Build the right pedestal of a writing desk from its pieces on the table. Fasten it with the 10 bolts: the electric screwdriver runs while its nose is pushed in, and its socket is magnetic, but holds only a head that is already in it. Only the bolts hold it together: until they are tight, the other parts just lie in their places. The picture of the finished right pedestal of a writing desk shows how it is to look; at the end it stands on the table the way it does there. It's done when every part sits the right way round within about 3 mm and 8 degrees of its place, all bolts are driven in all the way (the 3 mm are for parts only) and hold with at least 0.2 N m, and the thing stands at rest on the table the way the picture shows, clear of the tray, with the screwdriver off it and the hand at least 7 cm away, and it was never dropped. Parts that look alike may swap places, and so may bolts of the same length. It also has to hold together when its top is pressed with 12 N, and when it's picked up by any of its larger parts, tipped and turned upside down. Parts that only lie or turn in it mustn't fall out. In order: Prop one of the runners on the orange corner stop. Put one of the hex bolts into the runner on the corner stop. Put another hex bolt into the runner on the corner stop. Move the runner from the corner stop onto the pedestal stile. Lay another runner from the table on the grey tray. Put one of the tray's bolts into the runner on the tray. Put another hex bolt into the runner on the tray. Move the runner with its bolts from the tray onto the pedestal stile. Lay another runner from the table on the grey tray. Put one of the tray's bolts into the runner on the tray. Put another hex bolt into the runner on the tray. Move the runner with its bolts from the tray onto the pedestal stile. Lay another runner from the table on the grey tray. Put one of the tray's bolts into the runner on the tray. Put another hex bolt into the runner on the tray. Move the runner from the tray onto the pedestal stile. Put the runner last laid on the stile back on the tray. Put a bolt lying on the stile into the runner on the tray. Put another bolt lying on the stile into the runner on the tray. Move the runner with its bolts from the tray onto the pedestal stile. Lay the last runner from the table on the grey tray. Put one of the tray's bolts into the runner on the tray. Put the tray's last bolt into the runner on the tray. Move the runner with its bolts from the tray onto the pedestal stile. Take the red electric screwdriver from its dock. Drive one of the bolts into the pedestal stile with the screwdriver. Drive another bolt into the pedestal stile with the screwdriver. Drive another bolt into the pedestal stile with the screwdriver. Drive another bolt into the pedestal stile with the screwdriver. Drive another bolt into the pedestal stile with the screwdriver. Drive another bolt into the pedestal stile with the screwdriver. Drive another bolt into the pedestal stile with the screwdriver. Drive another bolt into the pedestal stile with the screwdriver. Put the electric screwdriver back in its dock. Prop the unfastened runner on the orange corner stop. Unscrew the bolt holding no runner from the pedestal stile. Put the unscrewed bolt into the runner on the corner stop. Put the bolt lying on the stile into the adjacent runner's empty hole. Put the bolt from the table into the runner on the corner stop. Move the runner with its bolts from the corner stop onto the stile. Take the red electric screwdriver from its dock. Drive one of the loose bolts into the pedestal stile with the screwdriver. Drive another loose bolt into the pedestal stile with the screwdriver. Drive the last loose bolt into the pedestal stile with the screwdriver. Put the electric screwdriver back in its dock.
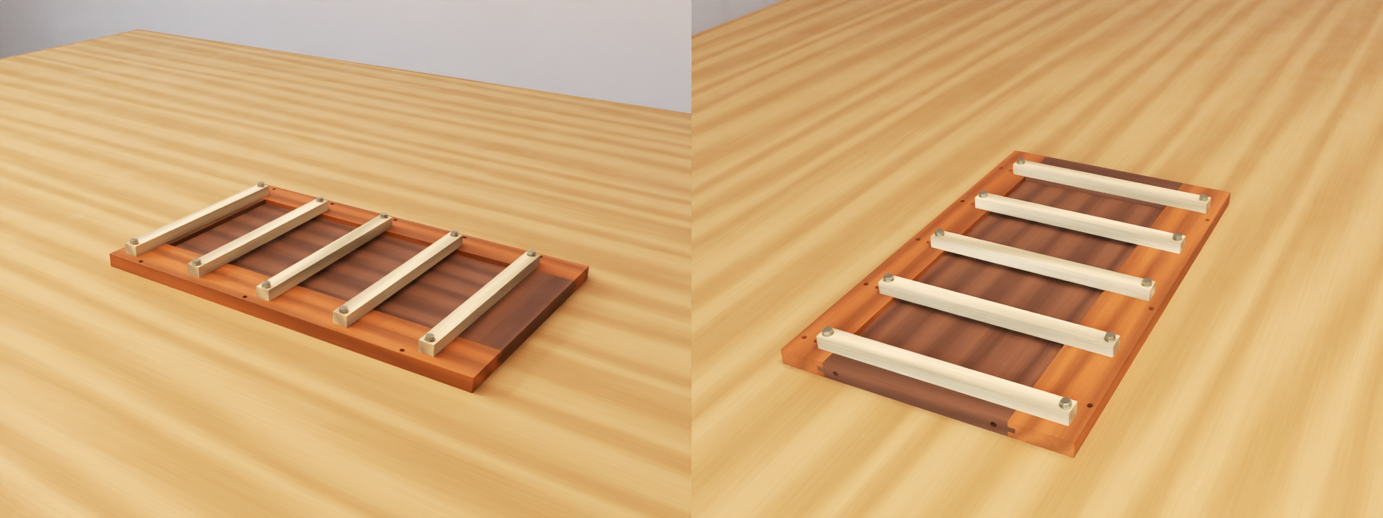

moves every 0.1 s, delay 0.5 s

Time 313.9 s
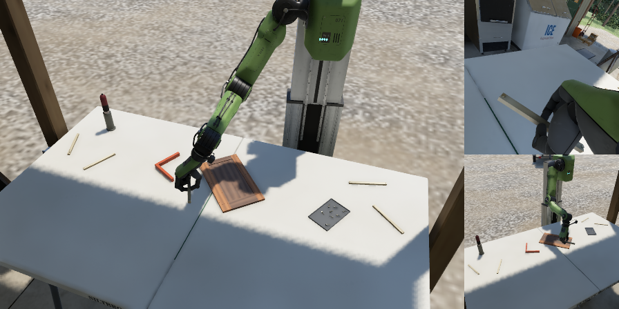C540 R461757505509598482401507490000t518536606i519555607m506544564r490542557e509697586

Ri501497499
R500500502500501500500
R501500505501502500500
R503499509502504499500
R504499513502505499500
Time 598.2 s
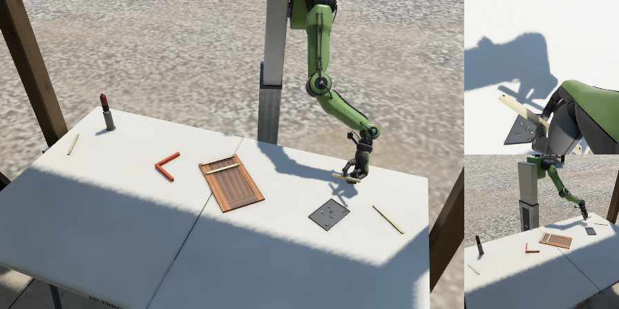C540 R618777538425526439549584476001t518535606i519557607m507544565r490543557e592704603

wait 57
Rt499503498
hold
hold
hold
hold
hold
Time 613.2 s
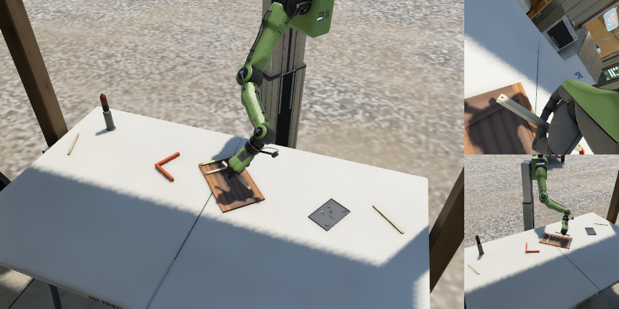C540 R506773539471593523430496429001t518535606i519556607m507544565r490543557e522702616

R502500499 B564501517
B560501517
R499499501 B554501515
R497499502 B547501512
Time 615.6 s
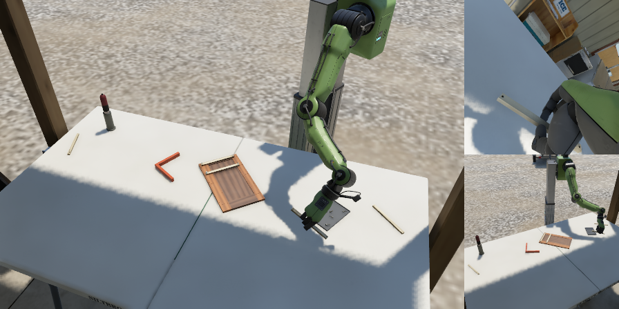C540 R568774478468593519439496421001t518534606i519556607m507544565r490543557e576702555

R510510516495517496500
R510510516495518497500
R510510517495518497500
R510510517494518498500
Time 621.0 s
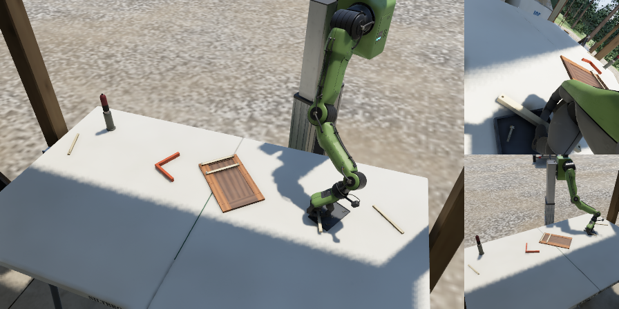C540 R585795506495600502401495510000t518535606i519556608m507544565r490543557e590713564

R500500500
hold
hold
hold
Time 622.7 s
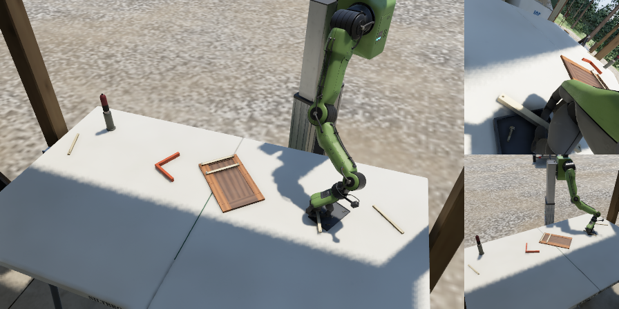C540 R585795506495600502401495510005t518531606i519559608m507544565r490543557e590713564

R500498500
R500496500r500500502
R500492500500500501500
R500489501499500502500
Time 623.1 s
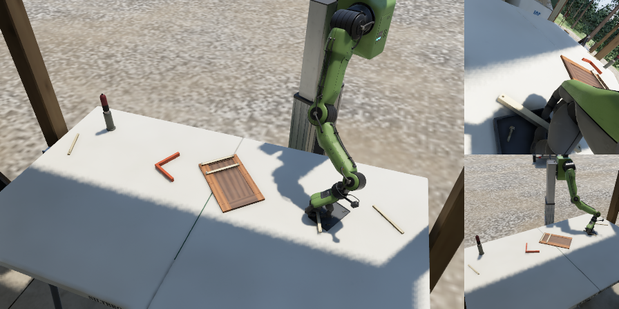C540 R585795506495600502401495510008t518531606i518563608m507544571r490540563e590713564

R500485501499500502500
R500482500500499502500
R500486499500499502500
hold
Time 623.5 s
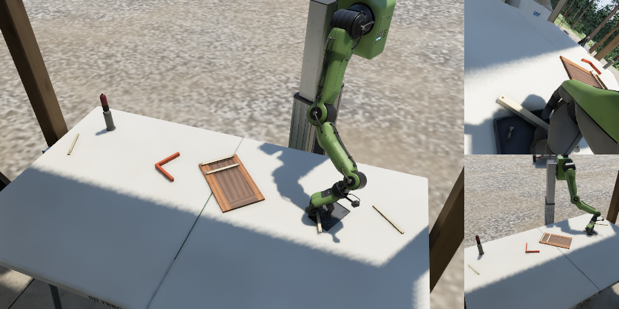C540 R585793506495600502401494510008t518531606i518563608m507543574r490540566e589713564

hold
hold
hold
hold
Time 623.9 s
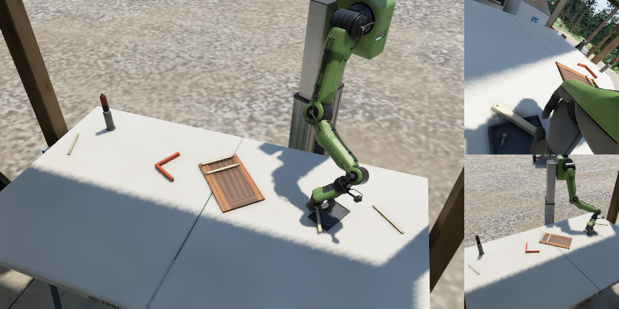C540 R585787506492600501401492509008t518531606i518563608m507543574r490540566e585712565

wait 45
R500495499t499501500i500499500
R499487496501498502500
R497481491501494502500t500502499i500498499
R494477486500489501500t500501500i500499500
R493479483498485501500i500499500
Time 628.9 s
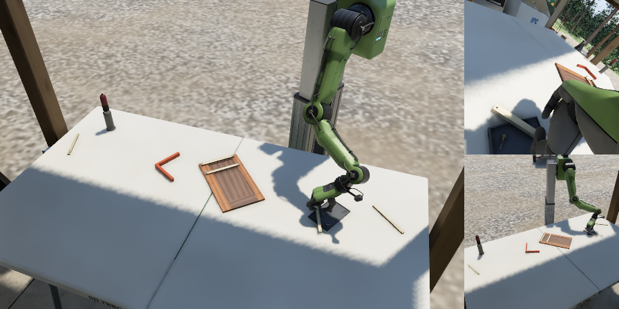C540 R585787505492600501401491509008t518531606i518563608m507543574r490540566e585712565

R493484483497483500500t501503499i501497499m500500498r500500498
R494490485497483499500t501506497i501494497m500500497r500500497
R495494486497482499500t500500501i500500501m499500501r500500501
R495495487497482499500i499502501r500500502
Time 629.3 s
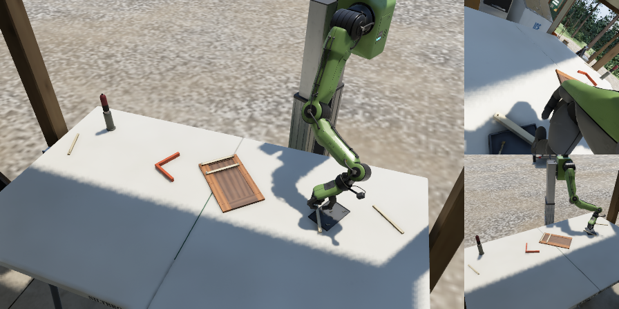C540 R584779502489599501401489500006t517532606i518562607m507543574r490540566e582710564

R495496488496482499500t499497502m500500502
R495497487496482499500t500499500i500500501
R496499488497482499500
R496500488497482500500t500502499i500499499r500500499
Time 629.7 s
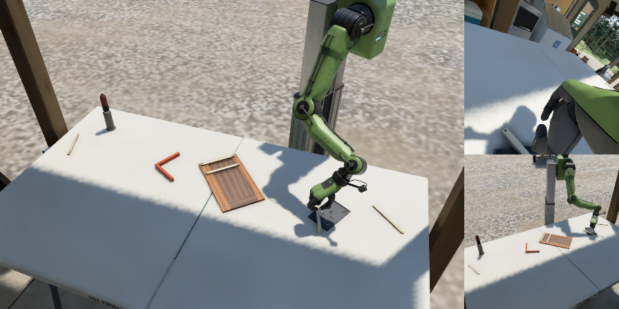C540 R581774494491599494404490474000t518536605i519558606m506543572r490540564e573707565

R497500487497482500500t500501500i500499499
R497500487497482499500t500501500i500499500
R496500487497482499500
R496500486497482500500r500500501
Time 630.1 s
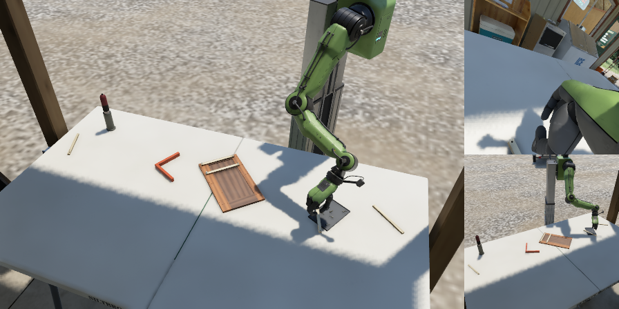C540 R579773488494599487414489450004t518533606i518561608m506543574r490540566e565703567

R496499485497482500500
R496499484496483500500
R495499483496483500500
R495499483496483500500
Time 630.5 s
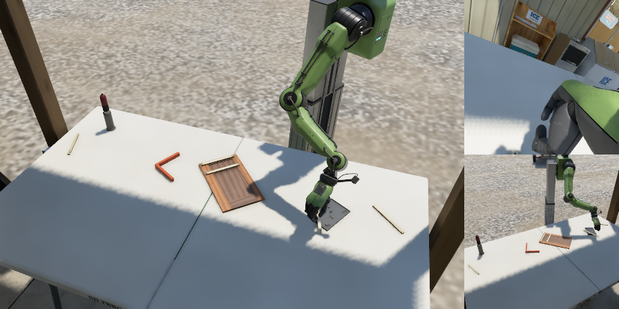C540 R578773483498598483429487431002t518534606i518560608m507543574r490540565e561700567

R495499483496484500500
R496499485496487500500
R497499488497491500500
R498499492498495500500
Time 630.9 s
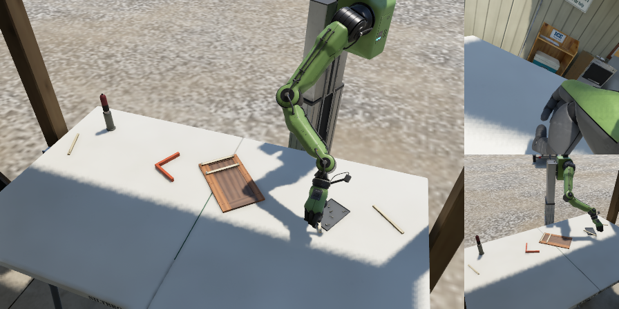C540 R577773475504597478453482414002t518534606i518560608m507543574r490540566e557695566

hold
R500500499
hold
hold
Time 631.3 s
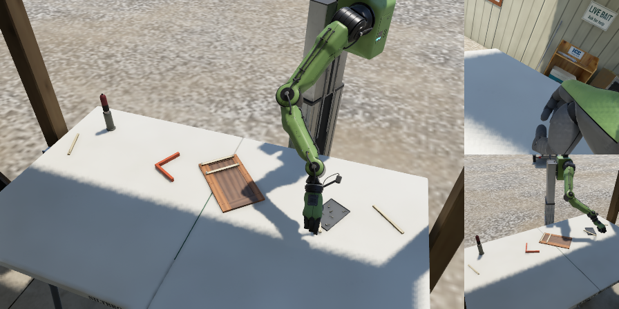C540 R575773468508596474470477407002t518534606i518560608m507543574r490540566e557694564

hold
R502500499 B500500506
R511500497499498500500 B500500519
R525500494499496500500 B500500536
R537500492499495500500 B500500551
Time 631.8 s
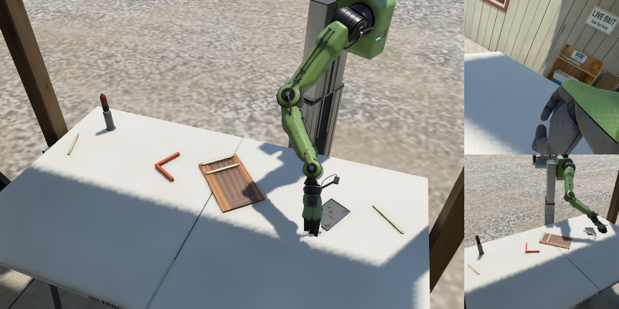C540 R575773467509596473472476407002t518534606i518560608m507543574r490540566e557694564

R542500493499494501500 B500500562
R536500496499495501500 B500500567
R524500500499497500500 B500500566
B500500561
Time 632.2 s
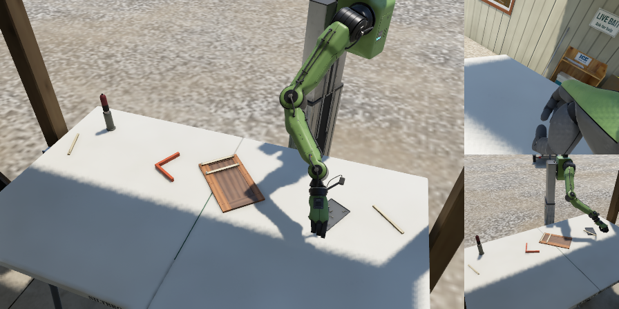C540 R590773464511596473480476405002t518534606i518560608m507543574r490540566e564696560

R495499500 B500500551
R482499498500502500500 B500500538
R470499496501504500500 B500500522
R461499495501506500500
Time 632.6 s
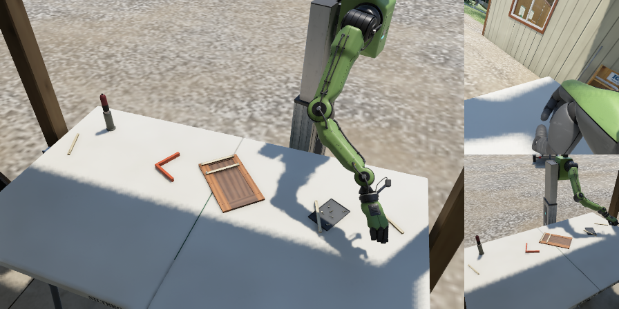C540 R641773460518595476505474403002t518534606i518560608m507543574r490540566e590702549

R460499495501506500500
R469499496501504500500
R483500498501503500500
R494500499
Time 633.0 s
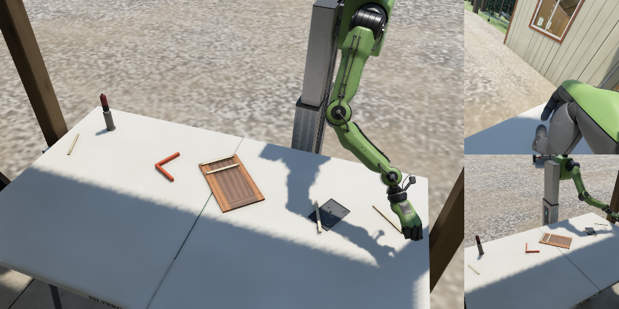C540 R656773461520595478514475404002t518534606i518560608m507543574r490540566e598699545

R500500500500500500500
hold
hold
hold
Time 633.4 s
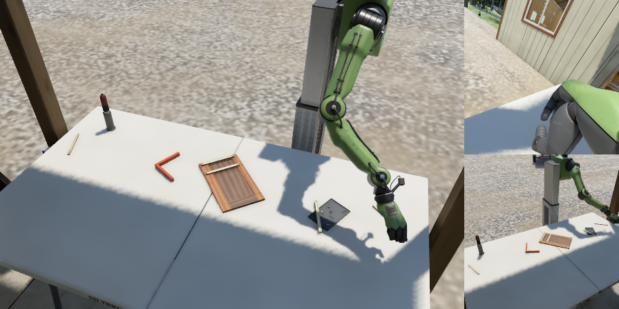C540 R643773460518596478508476403002t518534606i518560608m507543574r490540566e592695543

hold
hold
hold
hold
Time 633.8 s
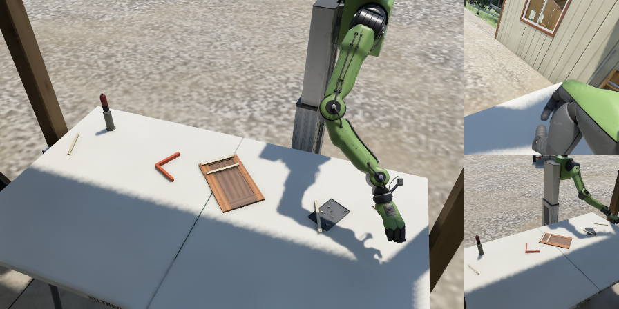C540 R643773460518596478508476403002t518534606i518560608m507543574r490540566e591694543

R497500502500498501500
R494499506500495502500
R489499510500491503500
R485500514500488504500
R483500518501486505500
R482500521502484505500
R481500522503483505500
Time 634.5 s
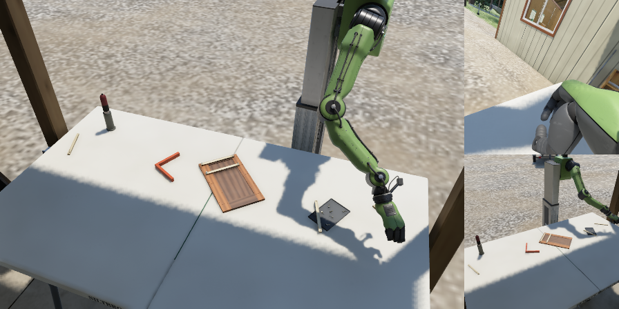C540 R642773460518596478510476403002t518534606i518560608m507543574r490540566e590693543

R480500522504483504500
R479500522505483503500
R479500523506483503500
R477500524507484503500
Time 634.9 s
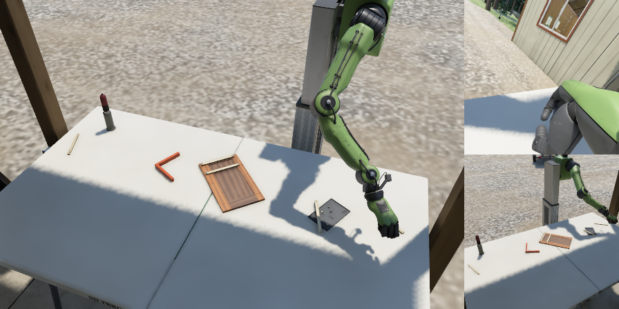C540 R636773467515597482529478407002t518534606i518560608m507543574r490540566e581686543

R476500526508484502500
R473500528510485500500
R470500531511486499500
R468502533510489499500
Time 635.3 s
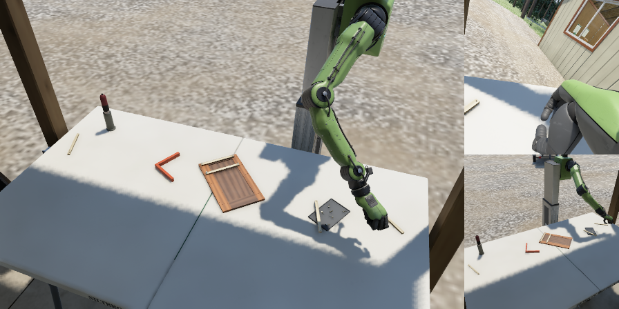C540 R627774477513599491553486417002t518534606i518560608m507543574r490540566e575676541

R467506534509493500500
R468513533506500500500
R471520530503505500500
R479523522501510500500
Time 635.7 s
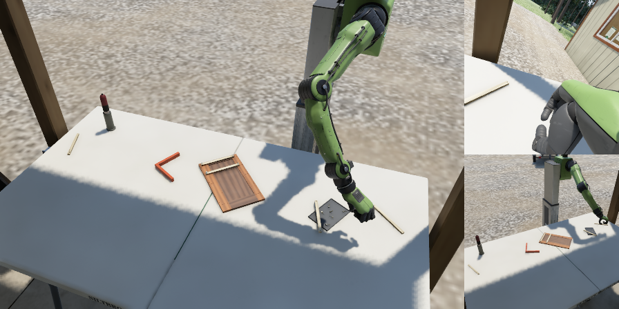C540 R616774489512599507572496430002t518534606i518560608m507543574r490540566e572668540

R489524512499513501500
R497521504498511501500
R500516501498508501500
R501509500499505501500
